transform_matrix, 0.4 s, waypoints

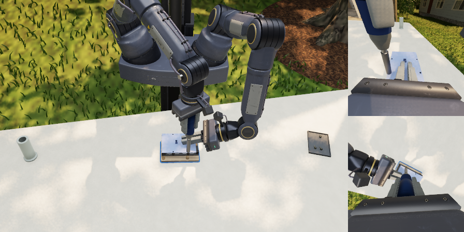R 508 73 174, -1 0 -100, 60 -80 0, 32. L 465 61 62, -1 -94 -35, -100 1 -1, 7. Base. Camera 1233 56 920, -72 -3 -69, -5 100 0
right matrix: 0.798 0.602 -0.007 0.508 0.602 -0.798 -0.003 0.073 -0.007 -0.002 -1.000 0.174; gripper: 0.032
left matrix: -0.011 -1.000 -0.006 0.465 -0.348 0.009 -0.937 0.061 0.937 -0.008 -0.349 0.062; gripper: 0.007
base: 0.000 0.000 0.000

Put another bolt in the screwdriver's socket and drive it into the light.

right matrix: 0.803 0.595 -0.008 0.506 0.595 -0.803 -0.002 0.073 -0.007 -0.003 -1.000 0.228; gripper: 0.000
left matrix: -0.011 -1.000 -0.006 0.465 -0.351 0.009 -0.936 0.063 0.936 -0.008 -0.351 0.066; gripper: 0.009
